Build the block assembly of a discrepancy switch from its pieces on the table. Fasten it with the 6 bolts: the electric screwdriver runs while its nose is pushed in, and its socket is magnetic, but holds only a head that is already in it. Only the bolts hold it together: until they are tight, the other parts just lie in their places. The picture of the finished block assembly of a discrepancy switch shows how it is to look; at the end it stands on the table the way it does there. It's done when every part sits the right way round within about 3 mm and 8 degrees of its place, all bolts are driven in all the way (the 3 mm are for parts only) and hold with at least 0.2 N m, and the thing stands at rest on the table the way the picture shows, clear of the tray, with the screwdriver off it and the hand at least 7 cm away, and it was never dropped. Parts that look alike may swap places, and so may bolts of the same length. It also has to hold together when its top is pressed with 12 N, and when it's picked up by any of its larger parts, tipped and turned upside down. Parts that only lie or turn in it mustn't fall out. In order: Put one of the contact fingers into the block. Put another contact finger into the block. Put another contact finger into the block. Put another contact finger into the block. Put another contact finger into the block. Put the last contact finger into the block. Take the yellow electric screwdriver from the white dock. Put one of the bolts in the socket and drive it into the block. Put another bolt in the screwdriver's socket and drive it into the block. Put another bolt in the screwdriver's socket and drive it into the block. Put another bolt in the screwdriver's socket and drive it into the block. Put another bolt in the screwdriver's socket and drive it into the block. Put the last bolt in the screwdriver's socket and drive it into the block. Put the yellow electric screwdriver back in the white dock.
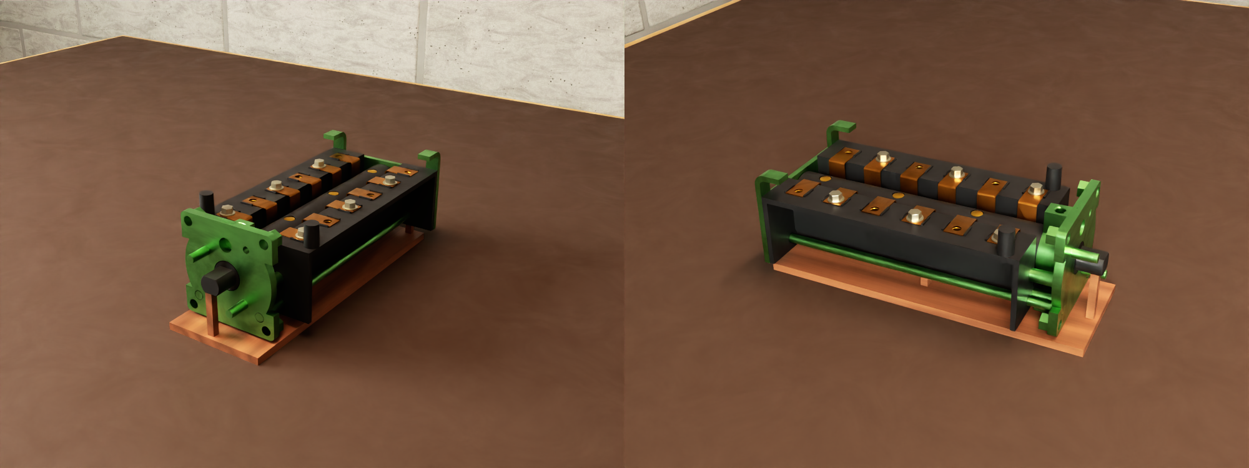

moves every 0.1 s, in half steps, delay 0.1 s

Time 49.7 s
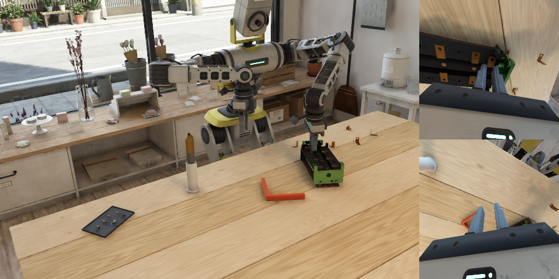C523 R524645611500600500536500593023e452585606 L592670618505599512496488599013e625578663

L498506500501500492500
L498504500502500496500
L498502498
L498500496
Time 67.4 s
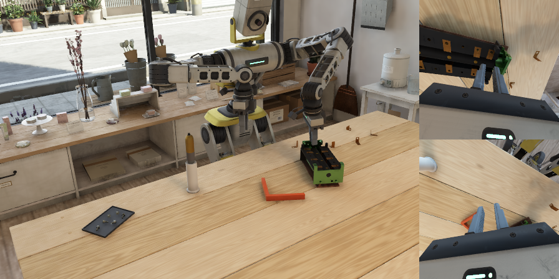C523 R524645611500600500536500593023e452584606 L592663618510599512493489599017e623574663

hold
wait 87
L500498500500500500505
L498494516498500500500
L494486537e512470521
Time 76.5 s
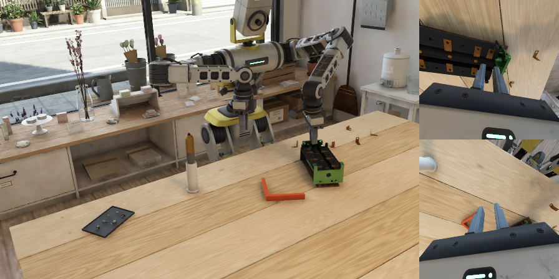C523 R524645611500600500536500593023e452584606 L592662618510599512493489599022e623574663

L493476563496496502500
L491468581494494505500
L488468592494494505500
L484474596494492505505
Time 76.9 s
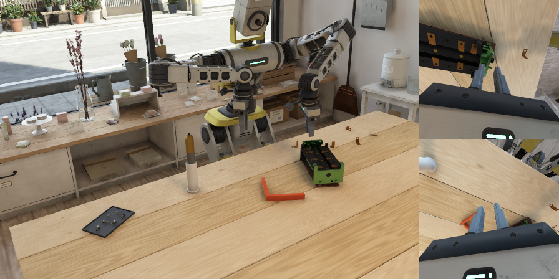C523 R524645611500600500536500593023e452584606 L590657630508599509491492599022e628566671

L484486598493490507500e524460558
L489498600493490507500
L491524587495492507500e526498533
L491554569495492507500e537544506
